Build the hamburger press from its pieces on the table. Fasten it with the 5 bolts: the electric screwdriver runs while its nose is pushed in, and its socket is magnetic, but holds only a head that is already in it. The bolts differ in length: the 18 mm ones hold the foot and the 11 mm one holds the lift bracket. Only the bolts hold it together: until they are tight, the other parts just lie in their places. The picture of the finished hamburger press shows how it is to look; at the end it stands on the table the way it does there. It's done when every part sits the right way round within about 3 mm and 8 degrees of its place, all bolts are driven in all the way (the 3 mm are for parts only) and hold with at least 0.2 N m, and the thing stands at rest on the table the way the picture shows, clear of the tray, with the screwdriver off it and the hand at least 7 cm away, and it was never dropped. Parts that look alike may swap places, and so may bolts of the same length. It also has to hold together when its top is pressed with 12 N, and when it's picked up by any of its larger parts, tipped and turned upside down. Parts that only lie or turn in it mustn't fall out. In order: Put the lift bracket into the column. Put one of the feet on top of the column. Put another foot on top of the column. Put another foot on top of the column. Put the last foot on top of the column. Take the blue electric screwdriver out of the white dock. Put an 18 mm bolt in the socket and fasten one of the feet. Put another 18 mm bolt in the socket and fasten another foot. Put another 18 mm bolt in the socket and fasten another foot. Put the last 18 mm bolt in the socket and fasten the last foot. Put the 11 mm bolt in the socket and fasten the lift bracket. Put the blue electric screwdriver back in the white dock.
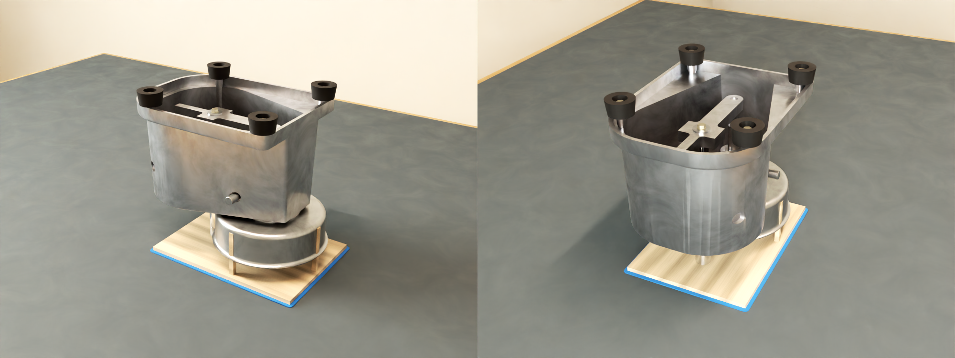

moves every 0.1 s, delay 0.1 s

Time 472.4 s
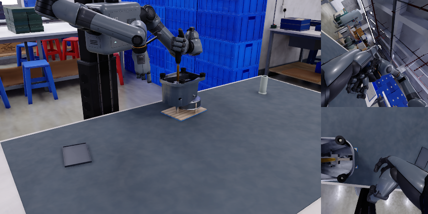C523 R480597573497569572514572432027t517516608i527576609m506544575r487540567e394521541 L504560587406477475472508596000t568405579i524467567m506470560r488472554e523599710

R505493465482497499500
R505493465482497499500 L501504499
R505493465483498499500
R505493465483498498500
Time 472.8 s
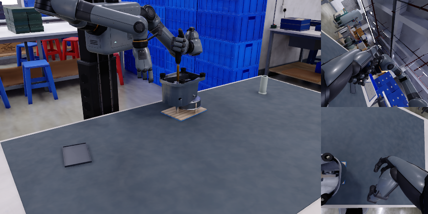C523 R482594557496586551518551416027t517516608i527576609m506544575r487540567e394519541 L504560587406477475472508596000t568405579i524467567m506470560r488472554e523599710

R505494465482498498500e501493502 L501504500
R505495465482497499500
R505495465482497499500
R504495465482498499500 L502504500
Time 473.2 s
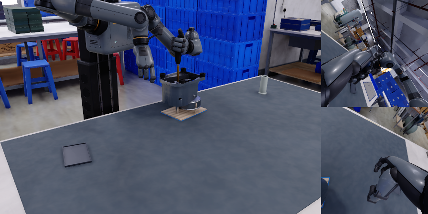C523 R484592541496596527522527406027t517516608i527576609m506544575r487540567e394517542 L504561587406477475472508596000t568405579i524467567m506470560r488472554e523599710

R504495465484498498500
R505495465485498498500 L501504499
R504496470489499499500
R503497478495499500500 L502504500
